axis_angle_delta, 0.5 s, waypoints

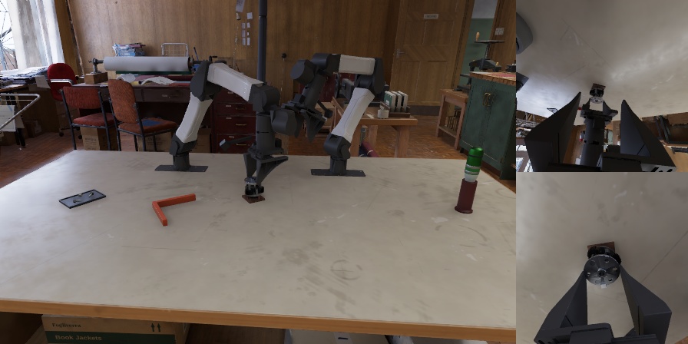R 321 6 71, 0 1 -100, -82 -57 0, 56. L 181 162 169, 32 -36 -88, 77 64 2, 68. Camera 1361 104 476, -94 -8 -35, -8 100 0

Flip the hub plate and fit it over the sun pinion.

right position: 0.0 -0.1 -0.4; gripper: 4.6
left gripper: 6.8
